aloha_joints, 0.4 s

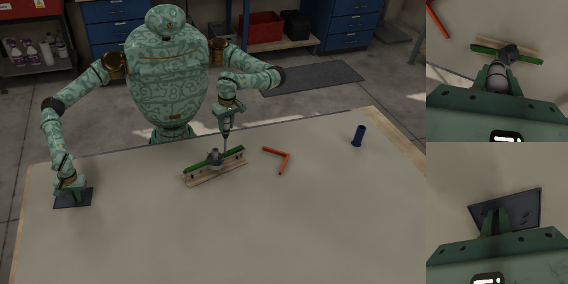R joints 64 64 -62 79 -133 96 -7, 507 -481 18, 0 -1 -100, -17 -98 1, 11. L joints 96 40 -70 113 140 -134 -44, 466 165 224, 2 -1 -100, 25 -97 1, 36. Torso joints 250. Base. Camera 1556 -194 1159, -72 20 -66, 27 96 0
[1.667, 0.697, -1.230, 1.966, 2.443, -2.330, -0.771, 0.33, 1.114, 1.124, -1.090, 1.385, -2.325, 1.679, -0.118, 0.10, 0.250, 0.000, 0.000, 0.000]

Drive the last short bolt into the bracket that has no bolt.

[1.668, 0.697, -1.229, 1.967, 2.443, -2.330, -0.770, 0.24, 1.105, 1.131, -1.088, 1.397, -2.320, 1.673, -0.112, 0.07, 0.251, 0.000, 0.000, 0.000]
